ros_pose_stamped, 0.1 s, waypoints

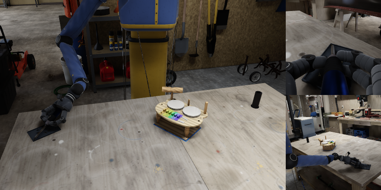R 763 -532 38, 83 -43 -35, -45 -89 1, 13, tips 0 -21 158, 15 15 159, -15 15 159. Base. Camera 1749 16 793, -87 -3 -50, -4 100 0
pose: {position: {x: 0.7631, y: -0.5321, z: 0.0381}, orientation: {x: 0.800, y: -0.189, z: 0.553, w: 0.135}}
gripper: {position: 0.0132}
thumb: {thumb_x: 0.0000, thumb_y: -0.0210, thumb_z: 0.1580}
index: {index_x: 0.0152, index_y: 0.0147, index_z: 0.1588}
middle: {middle_x: -0.0152, middle_y: 0.0149, middle_z: 0.1591}
base: {forward: 0.0000, left: 0.0000, turn_left: 0.000}

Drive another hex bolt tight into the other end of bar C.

pose: {position: {x: 0.7629, y: -0.5321, z: 0.0377}, orientation: {x: 0.802, y: -0.186, z: 0.553, w: 0.131}}
gripper: {position: 0.0011}
thumb: {thumb_x: 0.0000, thumb_y: -0.0047, thumb_z: 0.1491}
index: {index_x: 0.0152, index_y: 0.0008, index_z: 0.1504}
middle: {middle_x: -0.0152, middle_y: 0.0014, middle_z: 0.1519}
base: {forward: 0.0000, left: -0.0001, turn_left: -0.001}
